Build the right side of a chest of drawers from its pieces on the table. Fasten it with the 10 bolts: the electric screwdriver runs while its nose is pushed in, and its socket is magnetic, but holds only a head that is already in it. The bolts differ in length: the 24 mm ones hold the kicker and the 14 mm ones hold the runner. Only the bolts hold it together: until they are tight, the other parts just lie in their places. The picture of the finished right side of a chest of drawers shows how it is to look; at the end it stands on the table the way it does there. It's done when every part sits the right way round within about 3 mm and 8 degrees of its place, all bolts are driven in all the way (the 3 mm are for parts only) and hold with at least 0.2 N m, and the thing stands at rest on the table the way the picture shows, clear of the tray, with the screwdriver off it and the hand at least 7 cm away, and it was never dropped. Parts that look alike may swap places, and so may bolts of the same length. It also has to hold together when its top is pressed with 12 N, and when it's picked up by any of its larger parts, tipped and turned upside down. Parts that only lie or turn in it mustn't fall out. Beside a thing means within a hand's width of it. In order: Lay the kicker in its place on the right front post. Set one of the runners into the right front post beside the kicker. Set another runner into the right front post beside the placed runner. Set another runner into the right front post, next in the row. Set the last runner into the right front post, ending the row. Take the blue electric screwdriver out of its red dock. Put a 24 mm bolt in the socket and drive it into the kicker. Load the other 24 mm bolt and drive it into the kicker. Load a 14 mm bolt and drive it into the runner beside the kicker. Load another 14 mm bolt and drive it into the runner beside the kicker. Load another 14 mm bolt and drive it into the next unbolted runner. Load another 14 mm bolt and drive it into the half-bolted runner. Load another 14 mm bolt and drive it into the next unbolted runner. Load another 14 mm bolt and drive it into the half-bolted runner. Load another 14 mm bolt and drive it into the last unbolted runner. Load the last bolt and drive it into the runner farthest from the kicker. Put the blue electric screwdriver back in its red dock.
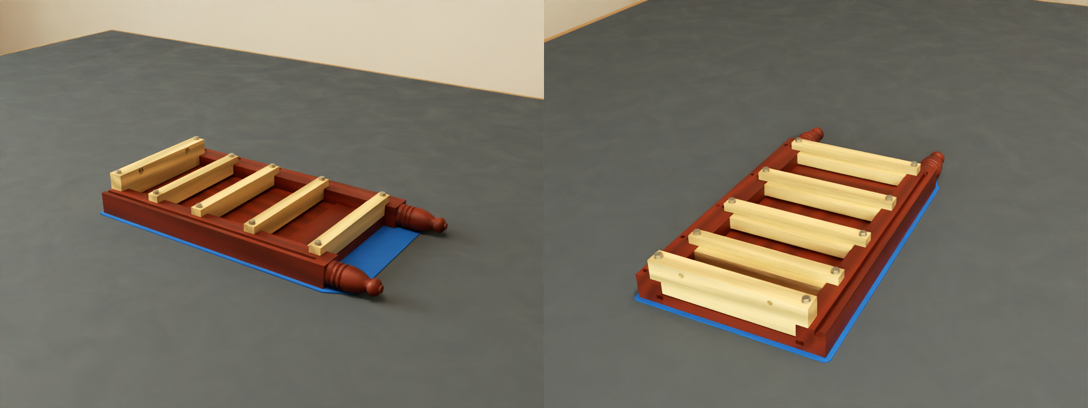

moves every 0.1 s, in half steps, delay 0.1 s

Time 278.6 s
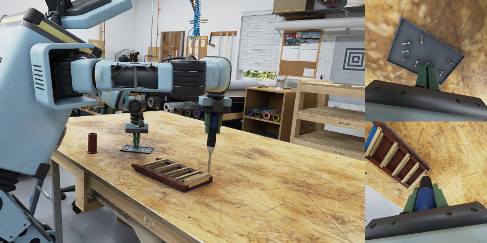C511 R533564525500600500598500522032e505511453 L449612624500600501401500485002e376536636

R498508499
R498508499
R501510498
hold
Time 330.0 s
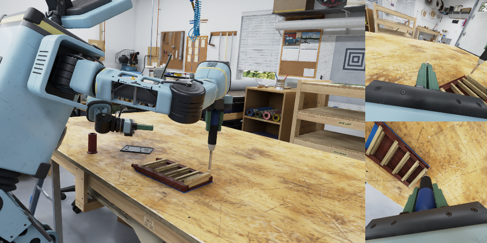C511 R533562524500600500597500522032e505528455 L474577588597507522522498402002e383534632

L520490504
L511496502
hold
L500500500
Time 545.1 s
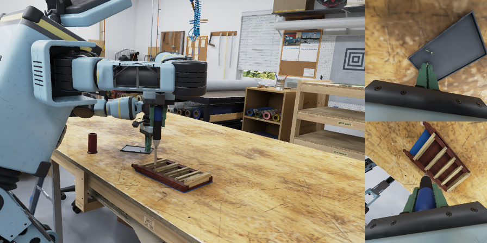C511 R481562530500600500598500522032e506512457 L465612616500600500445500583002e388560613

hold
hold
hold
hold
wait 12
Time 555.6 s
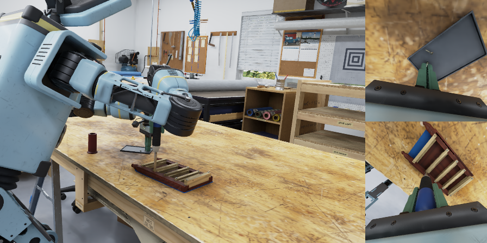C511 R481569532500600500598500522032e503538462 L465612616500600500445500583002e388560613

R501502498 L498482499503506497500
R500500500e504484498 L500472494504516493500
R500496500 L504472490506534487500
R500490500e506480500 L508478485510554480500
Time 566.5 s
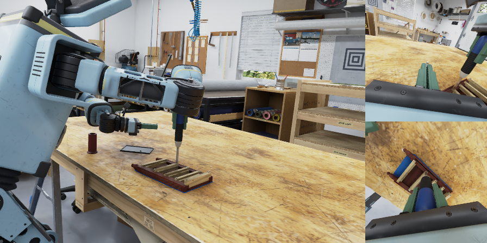C511 R502569555500600500598500522032e505530480 L477575589597506522522498403002e375548631

hold
hold
hold
hold
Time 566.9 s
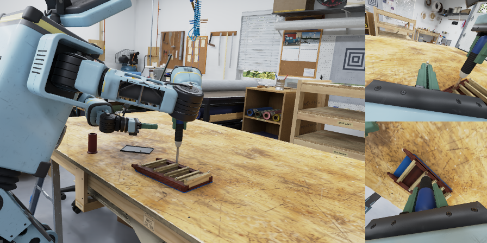C511 R502569555500600500598500522032e505531480 L477575589597506522522498403002e375548631

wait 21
R500510500
R500508500e501496496
R501502498
R501494498e502484494
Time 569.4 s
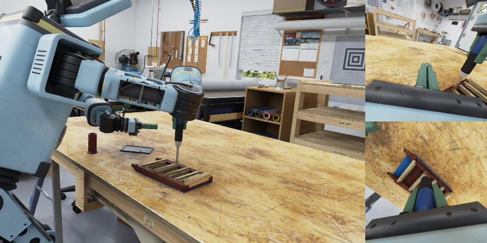C511 R502568555500600500598500522032e505530480 L477575589597506522522498403002e375548631

R499484502e504474498
R493470508e505466507
R484452518e503458521
R474448536e500454537
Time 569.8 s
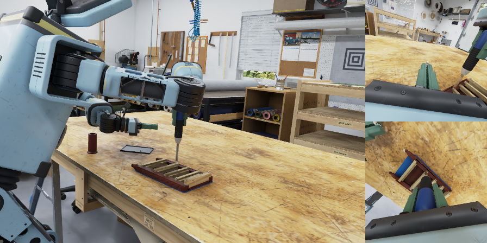C511 R500563557500600500598500522032e506523481 L477575589597506522522498403002e375548631

R466446550e495448551
R460444555e489440555
R457440555e485440556
R458440554e481448558
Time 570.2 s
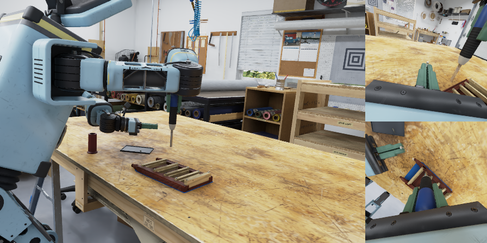C511 R492550568500600500598500522032e504511494 L477575589597506522522498403002e375548631

R460440555e475446555 Le502494501
R460438558
R460444555e467454556
R463456548e468452546
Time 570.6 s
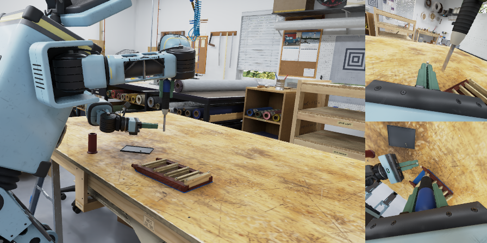C511 R483538581499600499598501522032e497500507 L477576589597506522523498403002e375547631

R470460537
R480476525503500500500
R491490513
hold
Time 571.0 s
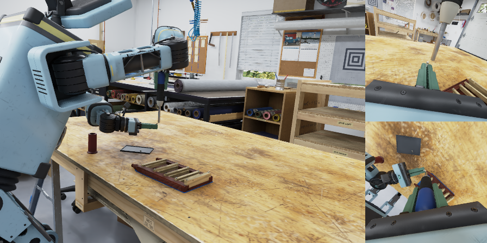C511 R479533587500600500598500522032e493495513 L477575589597506522522498403002e375548632

hold
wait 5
R499498502
hold
hold
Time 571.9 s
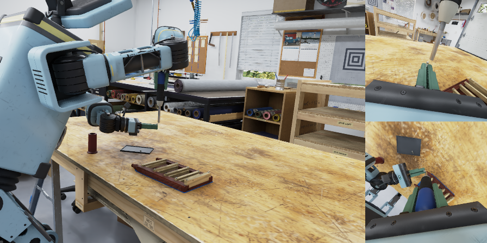C511 R479533587500600501598500522032e493495513 L477575589597506522522498403002e375548632

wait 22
R496498502
R493498505
R492498506
R495500506
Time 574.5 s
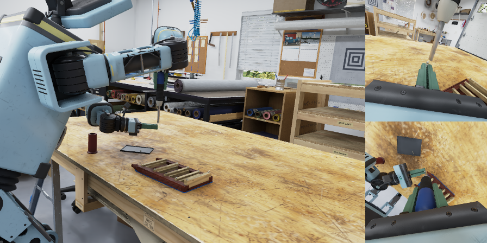C511 R478533588500600500598500522032e492495514 L477576589597506522522498403002e375548632

hold
hold
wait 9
R497498500
hold
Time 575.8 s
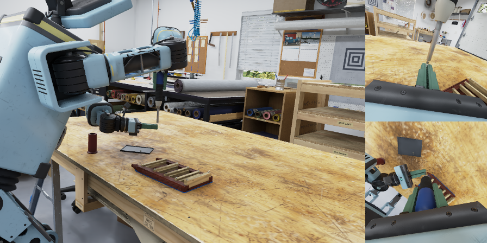C511 R477533588500600501598500522032e492495514 L477576589597506522522498403002e375548632

hold
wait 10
R498500499
R500506500
R501508498
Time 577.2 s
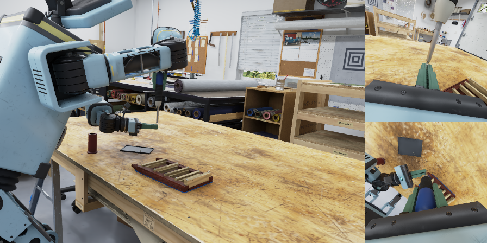C511 R477534588500600501597500522032e492495514 L477575589597506522522498403002e375548632

R501508498
R500508500
R500510500
R500510500498500499500 L500494500
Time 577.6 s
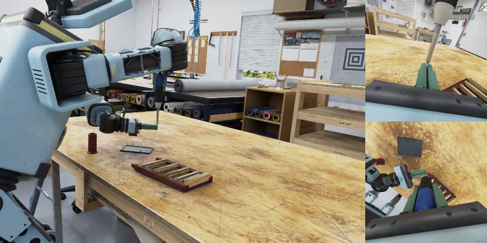C511 R477535588499600501597501522032e493496514 L477576589597507522523498403002e375548632

R501510498
R501510498
hold
hold
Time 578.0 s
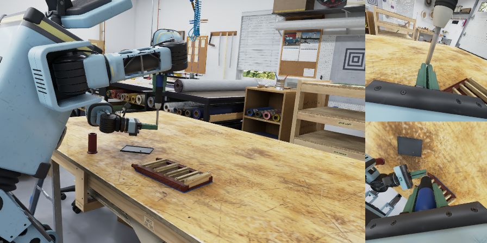C511 R477536588499600501597501522032e493497514 L477576589597507522522498403002e375548632

hold
R501502498
R501496498
R501496498
hold
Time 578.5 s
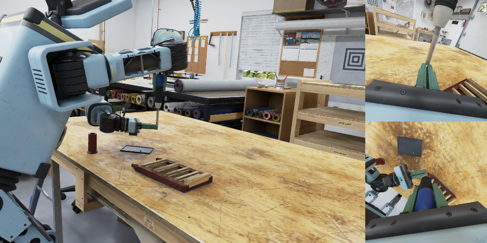C511 R477535588499600501597501522032e493496514 L477576589597507522522498403002e376548632

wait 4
L500500500500500500514
L500500500500500500512
R500498500
hold
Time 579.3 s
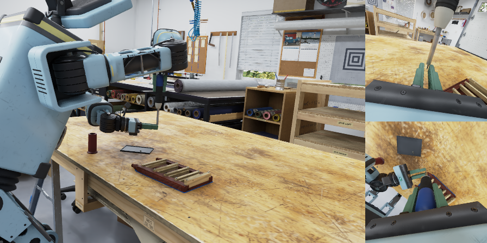C511 R477535588500600499598500522032e492496514 L477576589597507522522498403014e376548632

L498500499
hold
hold
R500498500
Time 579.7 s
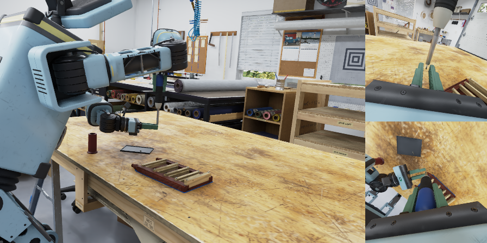C511 R477535588500600500598500522032e493496514 L477576589597507522522498403014e376548632

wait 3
R500494500
R500490500
R497486500
R497484500
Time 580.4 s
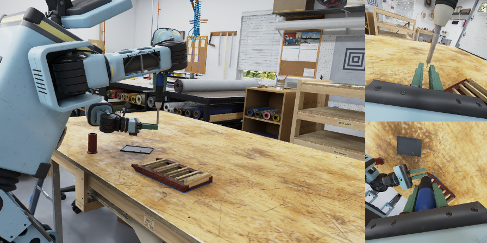C511 R477534588500600500598500522032e492496514 L477576589597507522522498403014e375548632

R500480500
R500478500
R500480500
R498484499
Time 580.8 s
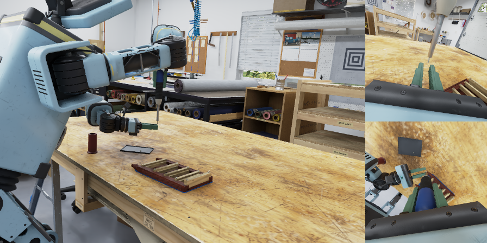C511 R477530588500600500598500522032e491494515 L477576589597507522522498403014e375548632

hold
R499496502
hold
R500498500
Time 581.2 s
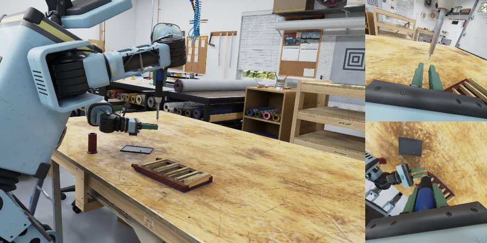C511 R477529588500600500598500522032e491493515 L477576589597507522522498403014e375548632

hold
hold
hold
hold
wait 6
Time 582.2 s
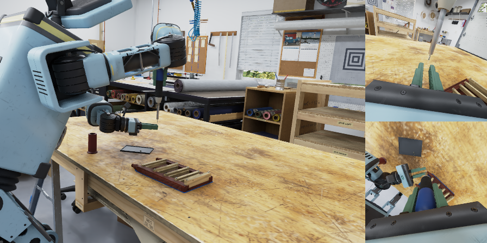C511 R477529588500600500598500522032e491493515 L477576589597507522522498403014e376548632

hold
hold
hold
hold
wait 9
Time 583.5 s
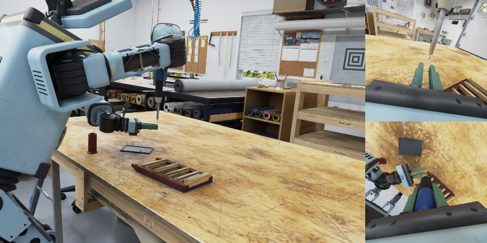C511 R477529588500600500598500522032e491493515 L477576589597507522522498403014e375548632

hold
hold
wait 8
R501500498 L496500499
R504506495 L487498497
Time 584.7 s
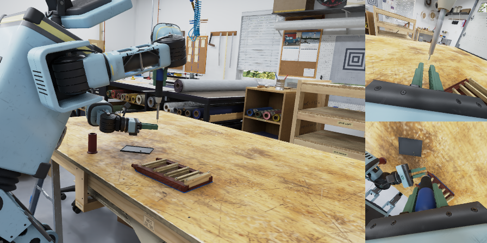C511 R477529588500600500598500522032e491493515 L477576589597507522522498403014e375548632

R505514491 L477498496497500500503
R507522483e514506481 L468502494490500505500e479494506
R511532475 L467508498479498511496
R514540469 L476516506464494519500
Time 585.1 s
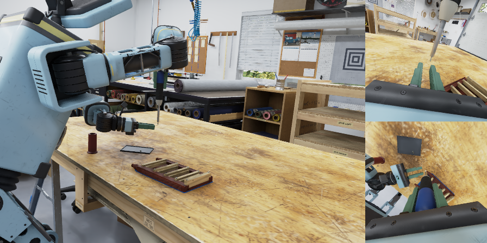C511 R478533586500600500597500522032e494495511 L472575588597511522523494403017e371547634

R515552468 L485526511452490527500
R518548471 L491522516448486529500
R518550471 L491524516447484530500e498478511
R516548469 L490526515448480532500
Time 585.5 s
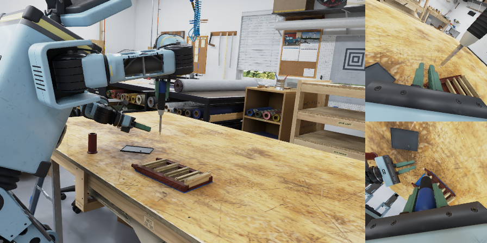C511 R482545579500600500598500522032e499502503 L469581591590538521535466413011e368544636

R515546468 L488526516450476533500
R515544468 L490524515453472533500
R516544469 L490524515454470534500
R515536471 L489524512456466535500
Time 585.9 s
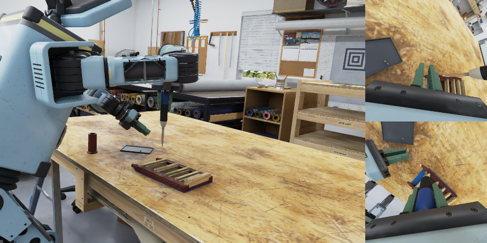C511 R485555572500600500598500522032e503508496 L466587594573566517560449439011e370541637

R515526474 L488522514460464537500
R513518477 L487522515463462536500
R509510481 L487522515467458535500
R506504487 L485520514470456537500
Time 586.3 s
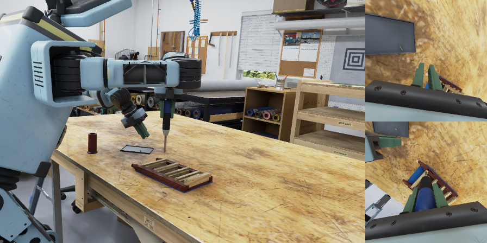C511 R488561566500600500598500522032e505510490 L464592598548587512586456475011e375541635

R504502493 L485518514474456539500
L487518515477454538500
L485520514481456537500e536496481
Re500492500 L485522517487460533500
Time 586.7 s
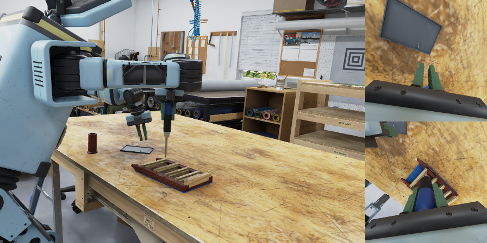C511 R489562565500600500598500522032e505511489 L461596601517598505597482514011e382541630

L486528519490470526500
L488538519495484514500
L493540520499492507500
L497530513
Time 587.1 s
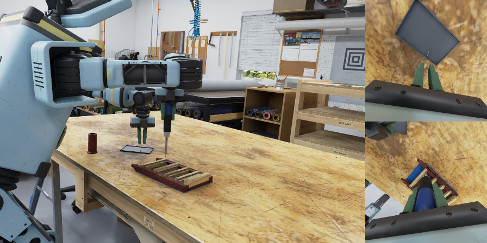C511 R489562565500600500598500522032e505510489 L458603605500600501595500533011e384543628

L498518509
L499508504
hold
hold
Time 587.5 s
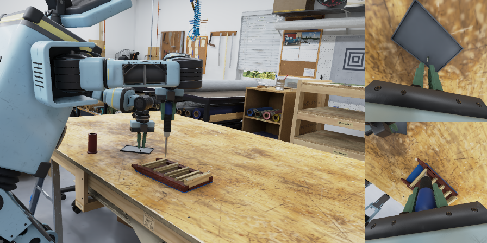C511 R489562565500600500598500522032e505510489 L458607607499600501594500533011e384544628

hold
hold
hold
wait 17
L499502502500500500505
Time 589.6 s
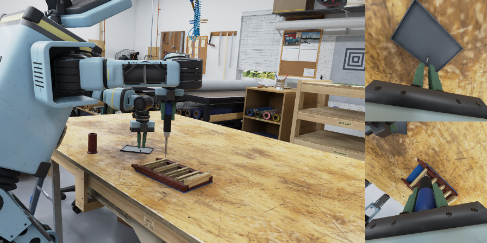C511 R489562565500600500598500522032e505510489 L458607607500600501594500533011e384544628

L498504506
L498506509500500500497
L498506509
L496506507
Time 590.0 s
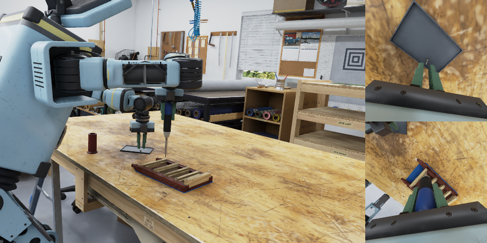C511 R489562565500600500598500522032e505510489 L457608608500600501594500533014e383545628

L496506507
L496506507
L496506507
L496506507
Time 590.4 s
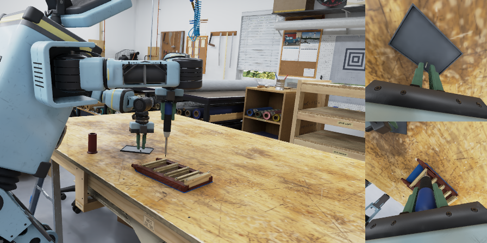C511 R489562565500600500598500522032e505510489 L457609610500600501594500533014e382545628

L498506509
L498506506
L497506503
L499508502
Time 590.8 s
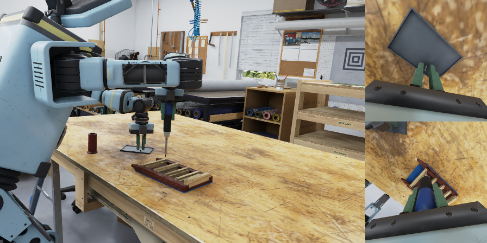C511 R489562565500600500598500522032e505510489 L456610611499600501594500533014e382546629

L500510500
L500512500
L500510500
L500508500
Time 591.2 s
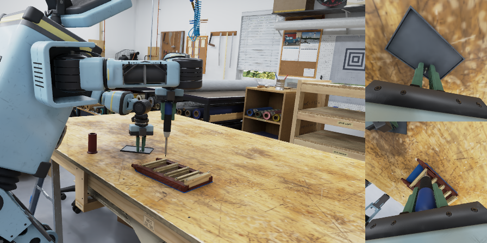C511 R489562565500600500598500522032e505510489 L456612611500600501594500533013e382546628

L500500500
hold
hold
hold
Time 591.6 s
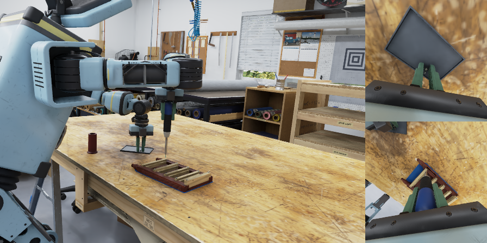C511 R489562565500600500598500522032e505510489 L456612611499600501594500533014e382547628

hold
hold
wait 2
L500500500500500500496
hold
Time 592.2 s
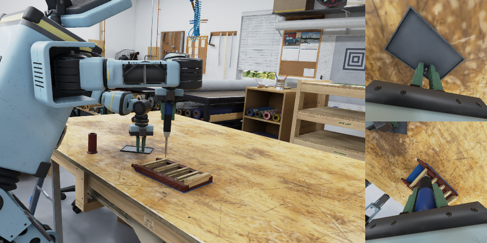C511 R489562565500600500598500522032e505510489 L456612611500600501594500533009e382547628

L498500499500500500497
hold
L500500500
L500500506
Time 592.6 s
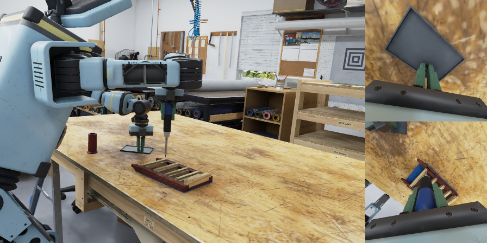C511 R489562565500600500598500522032e505510489 L456612611499600501594500533006e382547628

L501498511500500500497
L502498513
L502498513500500500504
L502500507
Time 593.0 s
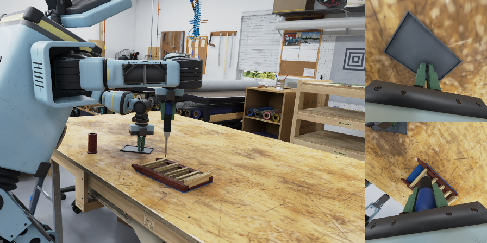C511 R489562565500600500598500522032e505510489 L456612614499600501594500533009e382546628

hold
L501500496
L502500491
L504500490
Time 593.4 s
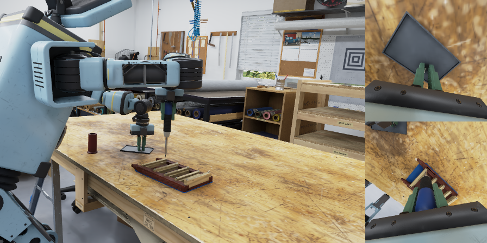C511 R489562565500600500598500522032e505510489 L457612613499600501594500533010e382546628

L502500491
L502500491
L504500490
L502502491
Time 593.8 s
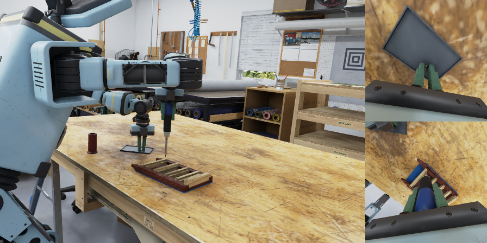C511 R489562565500600500598500522032e505510489 L458612611499600501594500533010e383546627

hold
hold
L500502500500500500497
L500502500500500500505
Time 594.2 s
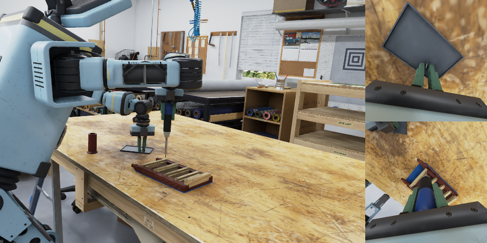C511 R489562565500600500598500522032e505510489 L458612611500600501594500533004e383547627

L498502499500500500497
hold
hold
hold
hold
